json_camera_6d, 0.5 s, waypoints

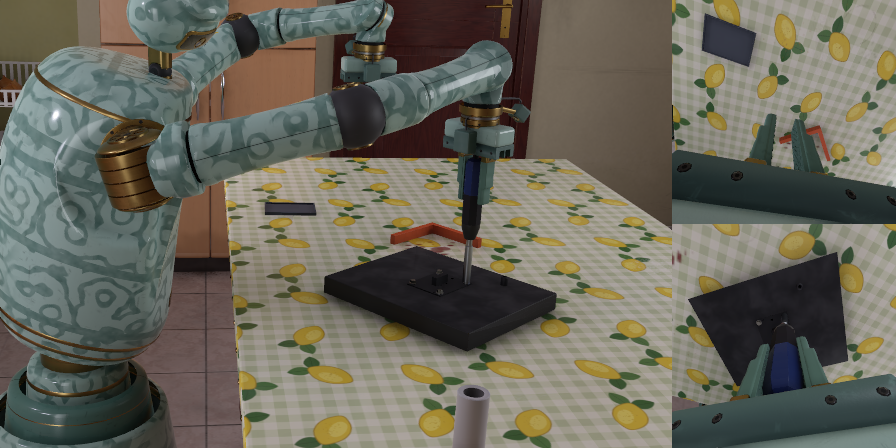R 230 -50 1547, -3 95 31, 68 25 -69, 31. L 65 -233 1973, -4 95 31, 98 -2 19, 20. Base. Camera 617, 4 -95 -31
{"right": {"position": [0.230, -0.050, 1.547], "rotation": [0.732, -0.184, 0.655, 0.680, 0.246, -0.691], "gripper": 0.031}, "left": {"position": [0.065, -0.233, 1.973], "rotation": [-0.182, -0.311, 0.933, 0.983, -0.018, 0.185], "gripper": 0.020}, "base": [0.000, 0.000, 0.000]}

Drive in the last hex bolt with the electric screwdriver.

{"right": {"position": [0.230, -0.050, 1.547], "rotation": [0.733, -0.183, 0.655, 0.679, 0.251, -0.690], "gripper": 0.021}, "left": {"position": [0.065, -0.233, 1.973], "rotation": [-0.181, -0.311, 0.933, 0.983, -0.020, 0.183], "gripper": 0.020}, "base": [0.000, 0.000, 0.000]}
